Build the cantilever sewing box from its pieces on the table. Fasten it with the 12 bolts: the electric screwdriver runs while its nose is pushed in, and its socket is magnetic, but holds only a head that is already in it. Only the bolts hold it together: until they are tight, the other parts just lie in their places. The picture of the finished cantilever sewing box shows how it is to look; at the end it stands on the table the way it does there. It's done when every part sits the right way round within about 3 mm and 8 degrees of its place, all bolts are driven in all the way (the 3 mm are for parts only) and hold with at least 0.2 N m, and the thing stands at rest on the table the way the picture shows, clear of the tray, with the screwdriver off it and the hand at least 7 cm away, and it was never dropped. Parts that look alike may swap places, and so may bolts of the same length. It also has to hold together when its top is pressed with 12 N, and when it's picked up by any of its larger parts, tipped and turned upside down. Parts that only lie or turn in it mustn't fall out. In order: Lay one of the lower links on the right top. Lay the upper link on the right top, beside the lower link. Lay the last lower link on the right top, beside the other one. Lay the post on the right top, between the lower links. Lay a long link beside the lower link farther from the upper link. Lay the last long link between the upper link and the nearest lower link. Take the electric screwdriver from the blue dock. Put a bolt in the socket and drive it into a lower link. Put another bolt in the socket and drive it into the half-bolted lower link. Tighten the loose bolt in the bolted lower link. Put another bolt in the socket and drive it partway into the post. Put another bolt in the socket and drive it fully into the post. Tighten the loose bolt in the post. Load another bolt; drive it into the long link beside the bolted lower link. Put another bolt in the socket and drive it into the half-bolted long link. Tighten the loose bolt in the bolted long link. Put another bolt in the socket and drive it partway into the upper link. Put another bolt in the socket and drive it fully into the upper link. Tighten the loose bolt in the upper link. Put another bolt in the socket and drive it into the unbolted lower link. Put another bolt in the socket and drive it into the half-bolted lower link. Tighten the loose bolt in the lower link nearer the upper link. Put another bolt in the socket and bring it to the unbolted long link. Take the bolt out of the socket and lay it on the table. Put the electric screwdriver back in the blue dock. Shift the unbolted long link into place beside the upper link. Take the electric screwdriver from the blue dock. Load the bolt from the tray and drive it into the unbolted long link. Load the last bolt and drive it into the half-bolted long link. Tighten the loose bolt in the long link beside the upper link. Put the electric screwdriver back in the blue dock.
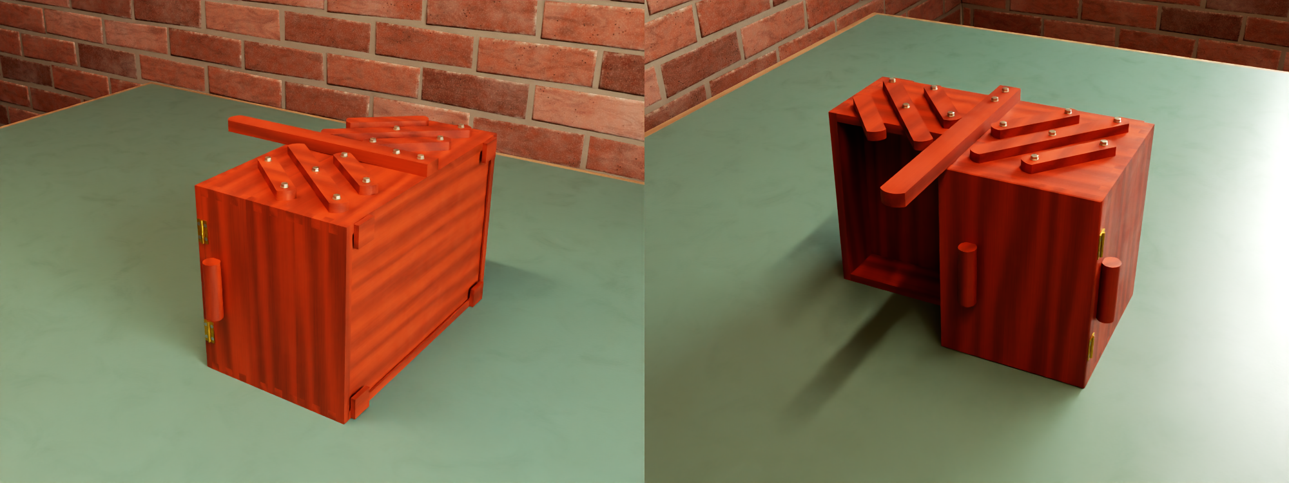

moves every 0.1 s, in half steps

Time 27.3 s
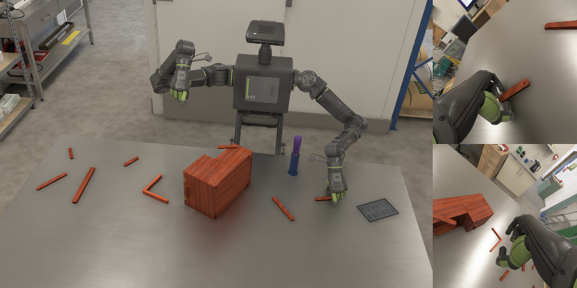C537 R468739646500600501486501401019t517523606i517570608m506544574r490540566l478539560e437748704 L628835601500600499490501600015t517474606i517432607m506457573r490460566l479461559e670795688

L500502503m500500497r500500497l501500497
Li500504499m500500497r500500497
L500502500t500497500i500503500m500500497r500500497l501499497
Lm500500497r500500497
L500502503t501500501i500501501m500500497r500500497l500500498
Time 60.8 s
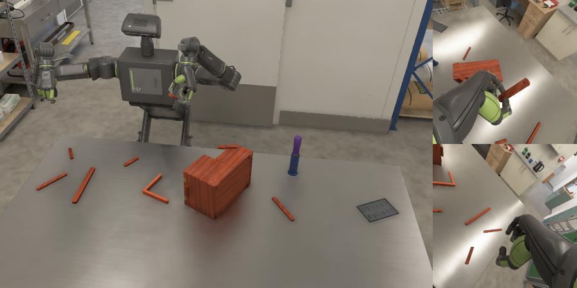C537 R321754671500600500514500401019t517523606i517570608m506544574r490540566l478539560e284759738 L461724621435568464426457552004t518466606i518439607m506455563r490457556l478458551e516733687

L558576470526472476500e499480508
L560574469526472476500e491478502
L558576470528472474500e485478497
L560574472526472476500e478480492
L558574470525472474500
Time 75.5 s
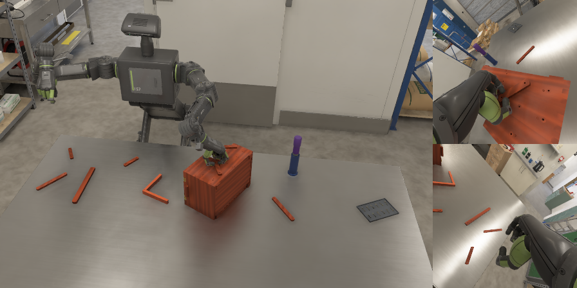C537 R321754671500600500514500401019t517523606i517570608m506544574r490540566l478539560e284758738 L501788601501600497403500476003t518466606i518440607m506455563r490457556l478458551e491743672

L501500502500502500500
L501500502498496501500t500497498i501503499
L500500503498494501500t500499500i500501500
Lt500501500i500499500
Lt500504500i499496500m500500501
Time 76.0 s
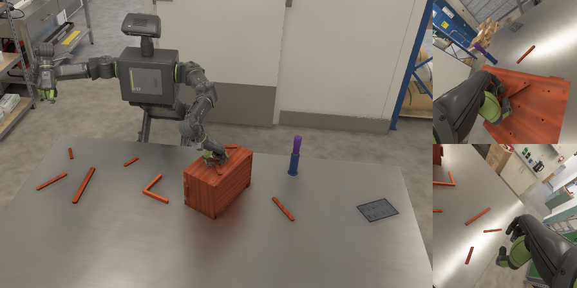C537 R321754671500600500514500401019t517523606i517570608m506544574r490540566l478539560e284758738 L501788601501600497403500474003t518466606i518439607m506455563r490457556l478458551e491743672

Lr500501501l500500501
L503498503t500504501m500501503r500501502l500501502
Lm500501506r500501505l500502505
Lt500502500m500500506r500501505l501502506
Lt499504500i499497501m500500506r500501506l501502505
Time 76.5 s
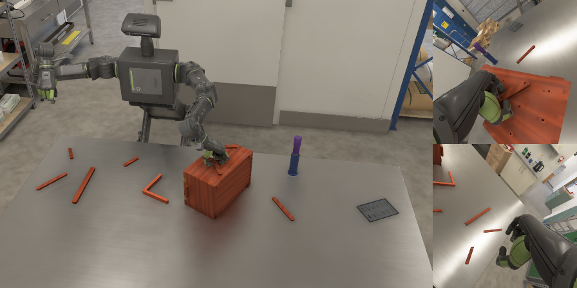C537 R321754671500600500514500401019t517523606i517570608m506544574r490540566l479539560e284758738 L501788601501600497403500474009t518470607i518436607m506456568r490458560l479460556e491743672

Lm500500505r500501505l500501503
Lr500501504l500501502
Lm500500503
L501498502i500499500l500500501
Li500499500
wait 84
L501496502
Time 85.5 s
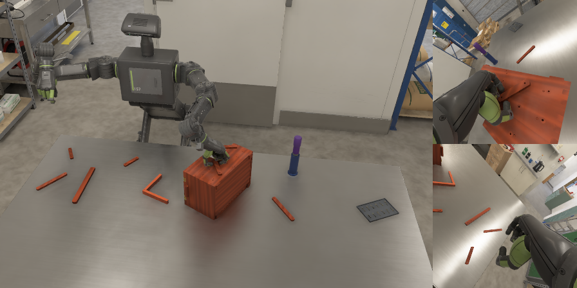C537 R321754671500600500514500401019t517523606i517570608m506544574r490540566l479539560e284758738 L501788601501600497403500474014t517474607i517432608m506456574r490460566l479461560e491743672

L501492502
L501486502
L503480503t500502500i500498500
L501456504
L501426504500502500500t500503500i500498500
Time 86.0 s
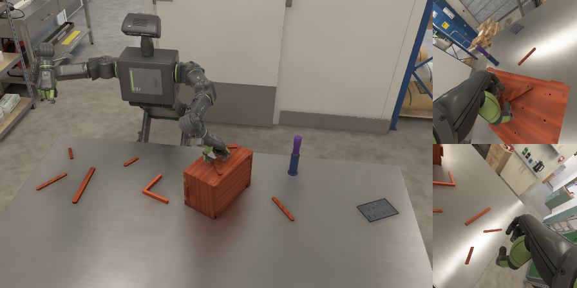C537 R321754671500600500514500401019t517523606i517570608m506544574r490540566l479539560e284758738 L502783601500600497403500474016t517475606i517431608m506456574r490460566l479461560e489741672

L497422513500516500500
L493438526502530499500
L494454536502540499500e574462540
L491466539500548500500e576460548
L489480543500552500500
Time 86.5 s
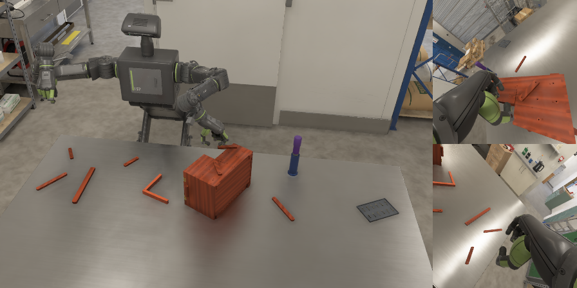C537 R321754671500600500514500401019t517523606i517570608m506544574r490540566l479539560e284758738 L499767609501600497400501508018t517477607i517430608m506456574r490460566l479461560e503730680

L486486546502552499500e568482550
L484486544502552499500
L486486543502554499500
L488486541503554500500
L489484543501552502500
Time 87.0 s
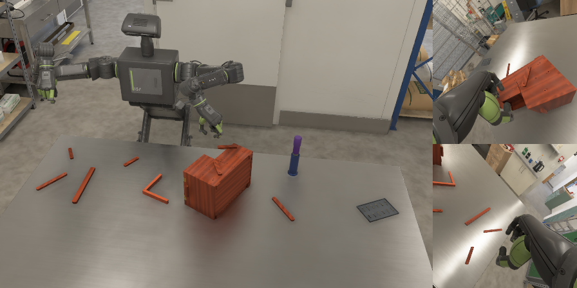C537 R321754671500600500514500401019t517523606i517570608m506544574r490540566l479539560e284759738 L495764620501600498417502555018t517477607i517430608m506456574r490460566l479461560e520729693

L487484544501552502500e548506549
L486486543502552499500
L486486543502554499500
L486486543501554502500
L486486543501554502500
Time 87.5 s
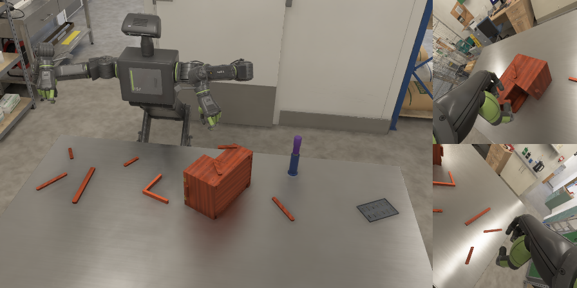C537 R321754671500600500514500401019t517523606i517570608m506544574r490540566l479539560e284759738 L492760630500600498449502586018t517477607i517430608m506456574r490460566l479461560e532732705

L486484543500552500500
L486484543500552500500
L486486543503552500500
L487488544503552500500
L487488544501554502500
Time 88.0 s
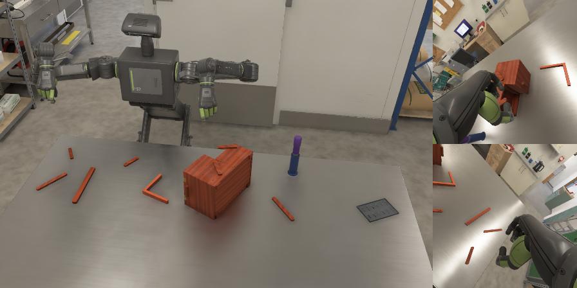C537 R321754671500600500514500401019t517523606i517570608m506544574r490540566l479539560e284759738 L488757642500600499496501600018t517477607i517430608m506456574r490460566l479461560e539739714

L488488541500552500500
L490488535500544500500
L490488529501538502500
L492492522503528500500
L496496514502518499500
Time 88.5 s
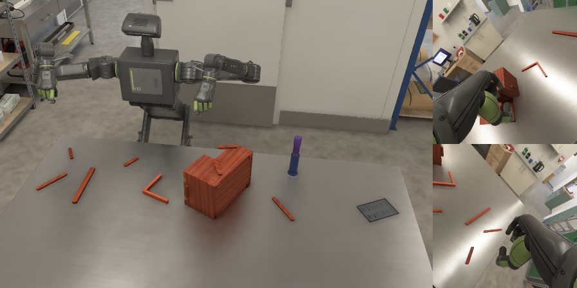C537 R321754671500600500514500401019t517523606i517570608m506544574r490540566l479539560e284759738 L485754651500600499536501593018t517477607i517430608m506456574r490460566l479461560e542743719

L498498507
hold
hold
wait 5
B500504500
B500512500
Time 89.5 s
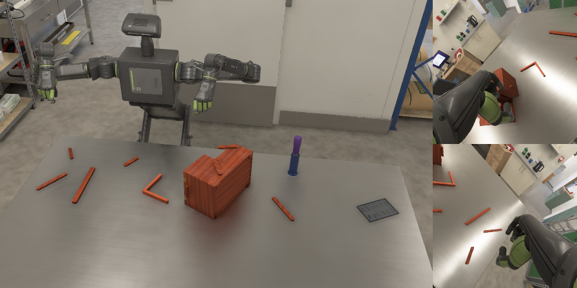C537 R321755671500600500514500401019t517523606i517570608m506544574r490540566l479539560e285759738 L485754651500600500537500593018t517477607i517430608m506456574r490460566l479461560e543743719

B500522500
B500531500
L510502500500500503500 B500540499
B500548499
B500553499
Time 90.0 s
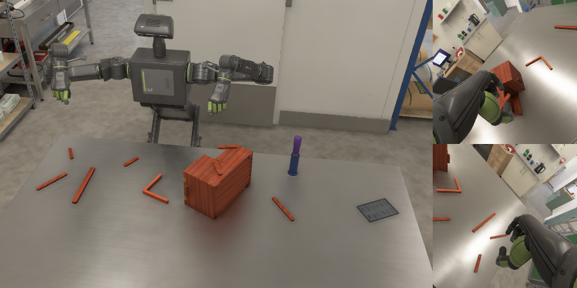C537 R337754669500600500514500401019t517523606i517570608m506544574r490540566l479539560e303759735 L500754649500600500538501593018t517477607i517430608m506456574r490460566l479461560e561743717

B500559500
B500562500
B501565499
L506500501 B501564499
B500563499
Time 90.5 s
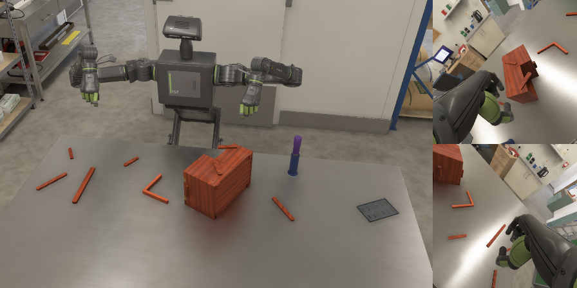C537 R373754665500600500514500401019t517523606i517570608m506544574r490540566l479539560e336759732 L536754644499600500538501593018t517477607i517430608m506456574r490460566l479461560e594743712

B500562500
B500557500
B500551500
B500544499
B500537499
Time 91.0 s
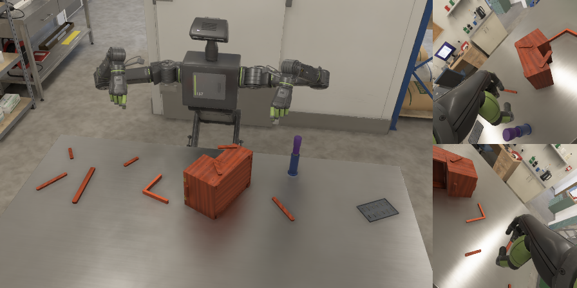C537 R403754661500600500514500401019t517523606i517570608m506544574r490540566l479539560e365759728 L566755640499600500538501592018t517477607i517430608m506456574r490460566l479461560e623743708

B500528499
B500519500
hold
hold
hold
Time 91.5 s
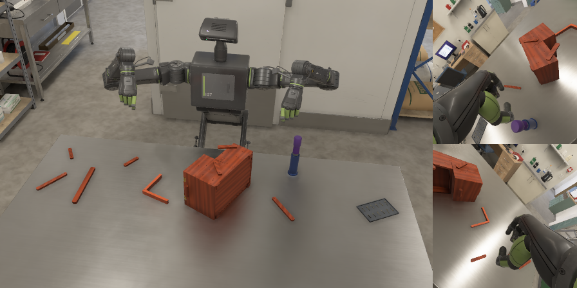C537 R411754660500600500513500401019t517523606i517570608m506544574r490540566l479539560e373759727 L574755639499600500538501592018t517477607i517430608m506456574r490460566l479461560e631743707

hold
hold
hold
hold
hold
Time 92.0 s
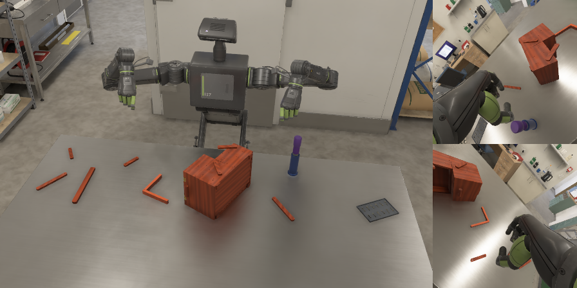C537 R410754660500600500513500401019t517523606i517570608m506544574r490540566l479539560e373759727 L574754639499600500538501592018t517477607i517430608m506456574r490460566l479461560e631743707

hold
hold
hold
hold
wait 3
R498502501500498500500
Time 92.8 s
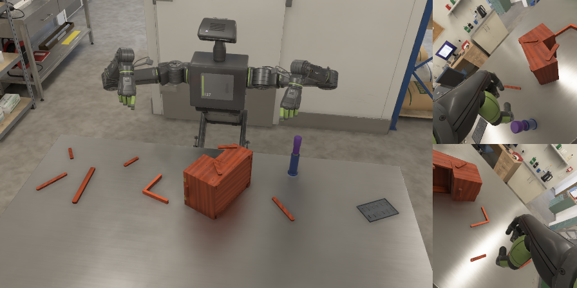C537 R410754660500600500514500401019t517523606i517570608m506544574r490540566l479539560e373759727 L573754639499600500538501592018t517477607i517430608m506456574r490460566l479461560e631743707

R493516498500494500500
R486534493500490500500
R478554489500484500500
R473570486500478500500
R468584483500474500500
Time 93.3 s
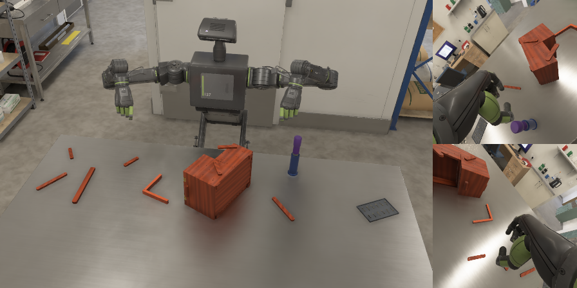C537 R405768657500600501528501404019t517523606i517570608m506544574r490540566l479539560e372762735 L573754639499600500538501592018t517477607i517430608m506456574r490460566l479461560e631743707

R466592481499470498500
R465596480499470498500
R465598480498470501500
R465598480498468501500
R463596481500470500500
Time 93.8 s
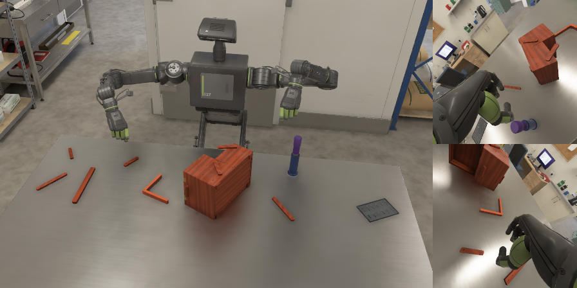C537 R395795652500600500554500416019t517523606i517570608m506544574r490540566l479539560e371766742 L573754639499600499538501592018t517477607i517430608m506456574r490460566l479461560e631743707

R465596480500470500500
R466596481498470501500
R468596483498470501500
R474588488500476500500e511530475
R489572499500484500500
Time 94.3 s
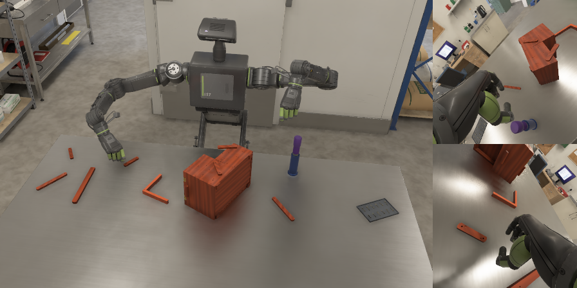C537 R387821647501600501573500432019t517523606i517570608m506544574r490540566l479539560e373776735 L573754639500600500538501592018t517477607i517430608m506456574r490460566l479461560e631743707

R501550507
R506534511498498501500
R506520508
R504508505
hold
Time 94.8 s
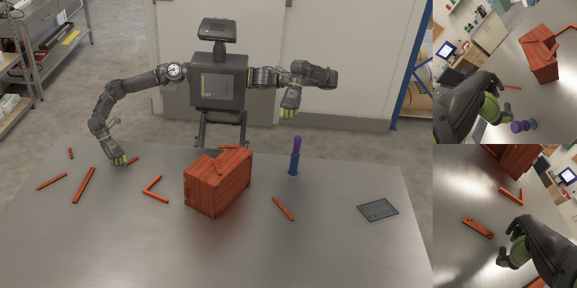C537 R388828649500600500575500433019t517523606i517570608m506544574r490540566l479539560e374777736 L573754639500600500538501592018t517477607i517430608m506456574r490460566l479461560e631743707

hold
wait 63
R504498505
R510498510
R518498516
R525498524
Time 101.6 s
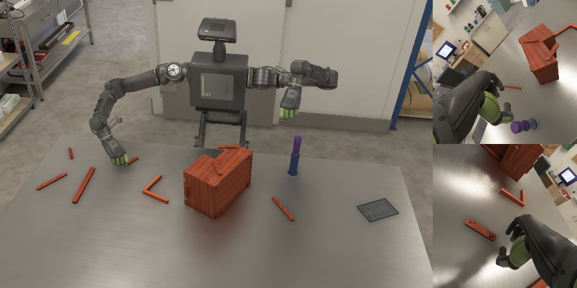C537 R390828651500600500574500433019t517523606i517570608m506544574r490540566l479539560e373776739 L573754639500600500538501592018t517477607i517430608m506456574r490460566l479461560e631743707

R531498531
R532496533500502500500
R529498528
R521500522
R513498515
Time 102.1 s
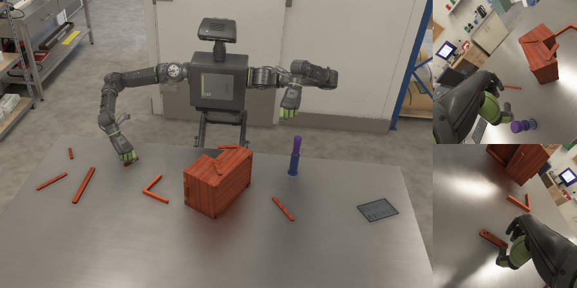C537 R398828658500600500574500433019t517523606i517570608m506544574r490540566l479539560e371771746 L573754639500600500538501592018t517477607i517430608m506456574r490460566l479461560e631743707

R506498508
hold
hold
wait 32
R501500502
hold
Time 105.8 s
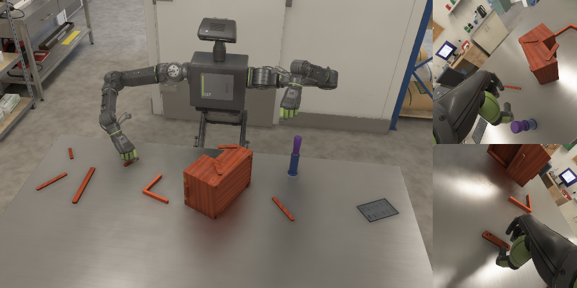C537 R398828659500600500574500433019t517523606i517570608m506544574r490540566l479539560e371770746 L573754639500600500538501592018t517477607i517430608m506456574r490460566l479461560e631743707

R503502503
R505504506
R505504509
R506504508
R505504506
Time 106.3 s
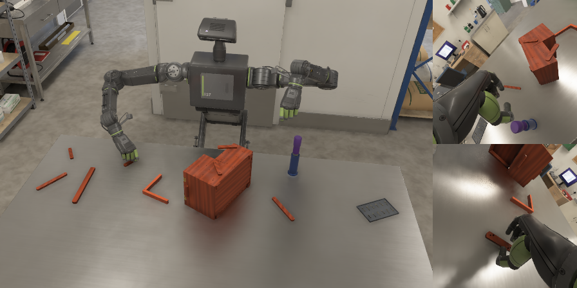C537 R400829660500600500574500433019t517523606i517570608m506544574r490540566l479539560e371770747 L573754639500600499538501592018t517477607i517430608m506456574r490460566l479461560e631743707

R505504506
R506504508
R506506508
R506506508
R506506508
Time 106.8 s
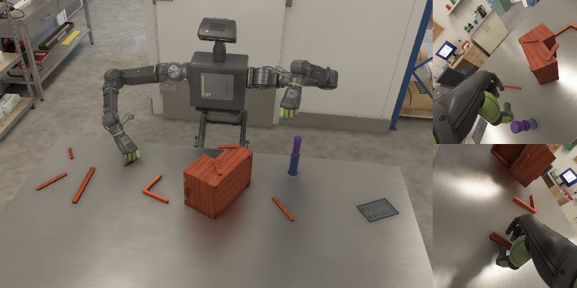C537 R401831662500600500574500433019t517523606i517570608m506544574r490540566l479539560e371769749 L573754639500600500538501592018t517477607i517430608m506456574r490460566l479461560e631743707

R505506506
R503506503
R501508502
R501508502
R501508502
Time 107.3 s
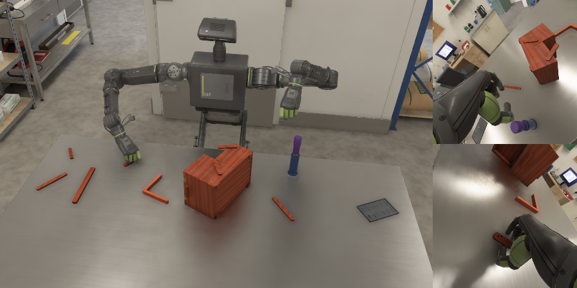C537 R402834663500600500574500433019t517523606i517570608m506544574r490540566l479539560e371769749 L573754639500600499538501592018t517477607i517430608m506456574r490460566l479461560e631743707

R500508500
R500506500
R500504500
hold
R500498500i500501500
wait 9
R500500500
R500502500
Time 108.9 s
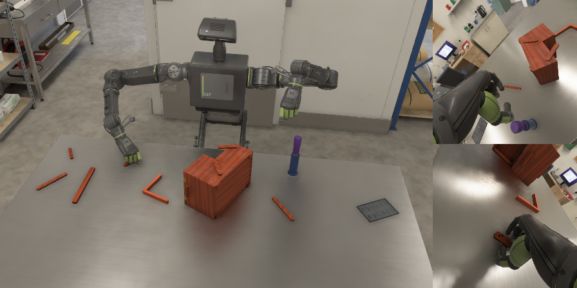C537 R402835663500600500574500433019t517523606i517571608m506544574r490540566l479539560e371770749 L573754639500600499538501592018t517477607i517430608m506456574r490460566l479461560e631743707

R501504502
R500506503
Rt500501500i500500501
Rt500503500i500497500m500500499r500500499l500501499
Rt501506499i501495499m500500497r500500497l501500497
Ri501494499
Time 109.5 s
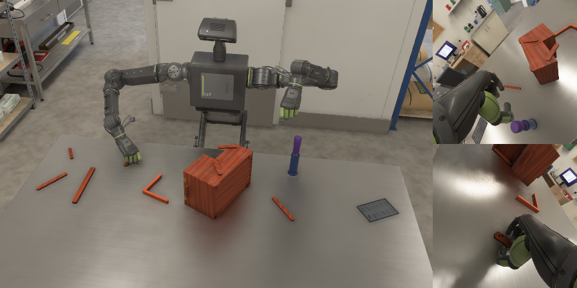C537 R402835663500600500574500433016t517525606i517568607m506544573r490541565l479539559e371770749 L573754639499600499538501592018t517477607i517430608m506456574r490460566l479461560e631743707

Rt501505499i501495499m500500497r500500497l501500497
Rt500504499m500500497r500500497l501500497
Rt500504500i500497500m500500497
Rt500503500i500497500m500500497r500500497l500500498
Rt500503500i500497500m500500497r500500497l500500498
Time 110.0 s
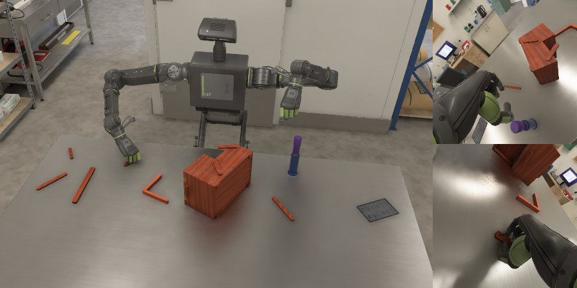C537 R402835663500600500574500433007t517532605i518563605m506544569r491540561l480539555e371770749 L573754639499600499538501592018t517477607i517430608m506456574r490460566l479461560e631743707

R498504501t501503500i501496500m500500497l500500498
Rt501504499m500500497r499501497l500501498
Ri501496500m500500497
Rt500504499i500495499m500501498l500501499
R500506503m500501498r500501499l500501499
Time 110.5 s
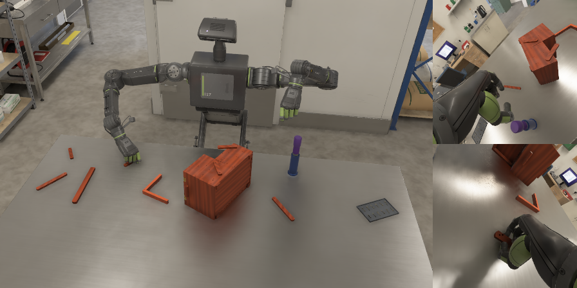C537 R402835663500600500574500433004t518533605i519562606m506544564r490541557l479540552e371770749 L573754639499600499538501592018t517477607i517430608m506456574r490460566l479461560e631743707

hold
Rr500502499l500501499
hold
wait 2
Re504520505
hold
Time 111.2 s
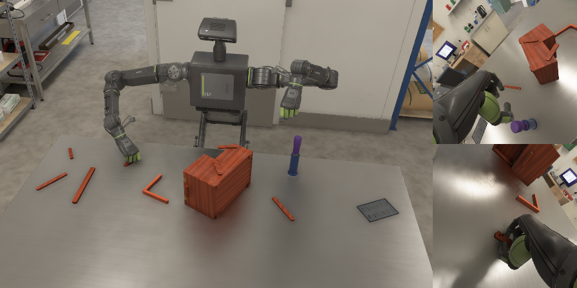C537 R402835663500600499574499433005t517533605i518561606m506545563r490543556l478541551e371771749 L573754639499600499538501592018t517477607i517430608m506456574r490460566l479461560e631743707

Rt501505498i501495499
hold
hold
R500506503
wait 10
L497500500
L488500495499500506500
L471504487500500516500
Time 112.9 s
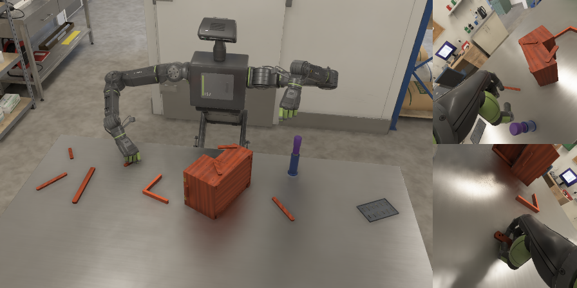C537 R402835663500600499574499433005t518533605i518561606m506545563r490543556l478541551e372772749 L571755638496600499538502592018t517477607i517430608m506456574r490460566l479461560e631743707

L453508481502498524500
L437508477501498533500e493512479
Rt500505498 L423508473503498541500
L412508472506496552500e492520475
L410504473509494558500
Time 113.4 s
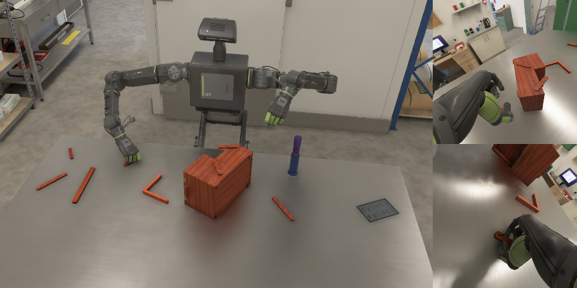C537 R402835663500600499574499433005t518533605i518561606m506545563r490543556l478541551e372772749 L550757632460592503533511594018t517477607i517430608m506456574r490460566l479461560e629746701

L413500476514494561500e492528475
L421494477516492560500
L432494478517490558500e493532479
L445490483516492554500
L460490486517492546500
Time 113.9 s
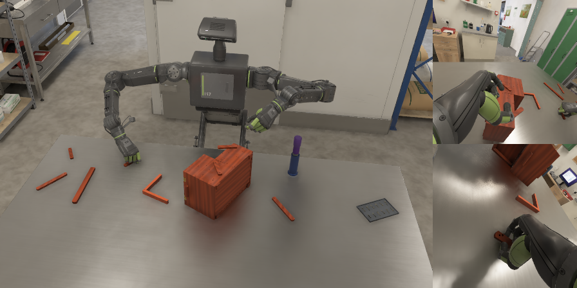C537 R402835663500600499574499433005t518533605i518561606m506545563r490543556l478541551e372772749 L530754627420558511520510597018t517477607i517430608m506456574r490460566l479461560e627753695

L473490489514494535500e495524491
L484494493509496524500
L492496496505498512500
hold
L500500500
hold
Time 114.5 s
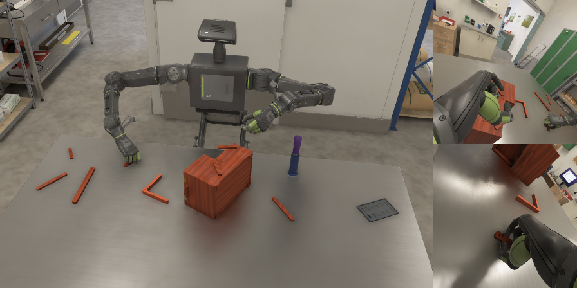C537 R402835663500600499574499433005t518533605i518561606m506545563r490543556l478541551e371773749 L527752625412545512516507598018t517477607i517430608m506456574r490460566l479461560e626756694

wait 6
R500504503
R500502503 L496500501501500504500
R500498503 L488502502501500507500
R500490503501502502500 L484502503502498509500
R500474503i501494498 L480502504505498512500
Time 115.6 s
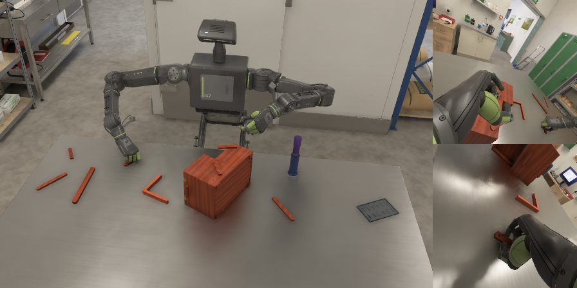C537 R402835663500600500574500432005t517533605i518561607m506545563r490543556l478541551e371773750 L525753625410541511516507599018t517477607i517430608m506456574r490460566l479461560e626757693

R501444502500500500500t501506498 L477504506504500515500
R507420499502502496500 L475506505504500517500
R521410491504506486500 L475504505504500517500
R537412482509512477500 L474506506506500516500
R554420474513516466500 L473506504506498516500
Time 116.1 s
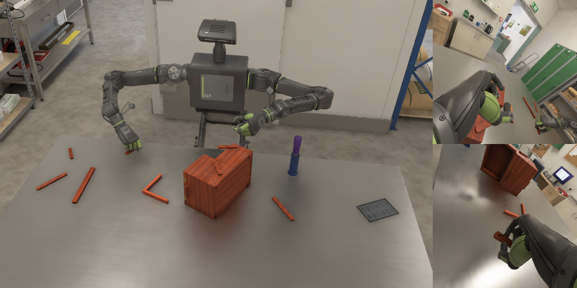C537 R408813660512599504568495427005t518533606i519561607m506545563r490543556l478541551e371770748 L517754627404526513514504599018t517477607i517430608m506456574r490460566l479461560e625759691

R565428469515520459500 L474506503506498516500
R571428467516522456500 L473504504504500517500
R571430470516522456500 L473506504504500517500
R571430473516520456500 L473504504504498515500
R571430473516520456500 L473504504503498513500
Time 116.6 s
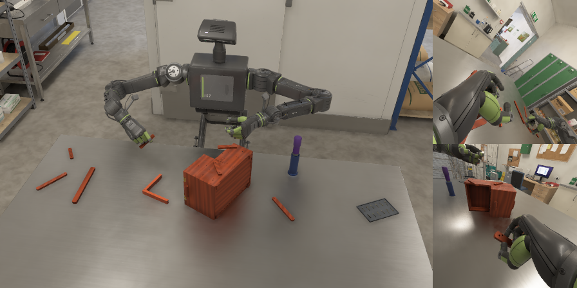C537 R428793652553584512548482414004t518533606i519561607m506545563r490543556l478541551e374779737 L509755627401511513513502599018t517477607i517430608m506456574r490460566l479461560e622759688

R570430471516522456500 L472502507505500512500
R571432470517522458500i501494497 L475502508503500510500e486538483
R572432471517522455500e510510471 L477502506502500509500
R571434473516522456500 L477500503502498509500
R572430471516524456500 L477498503
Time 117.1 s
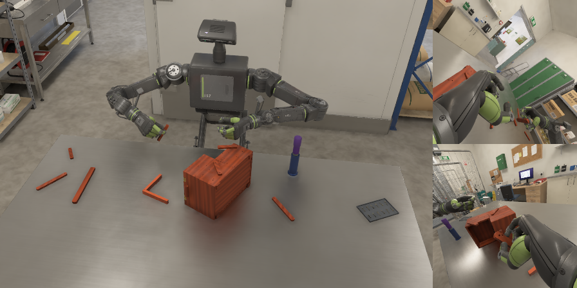C537 R448774643584554508521482404004t518533606i519561607m506545563r490543556l478541551e377783728 L501756628401502513513500599018t517477607i517430608m506456574r490460566l479461560e618769683

R574434473516522456500 L480502504501500504500
R575432472516522456500 L480498504
R576432473516524456500 L478498505501500502500
R575434474516522456500 L480498504
R573438479515520459500 L481498505
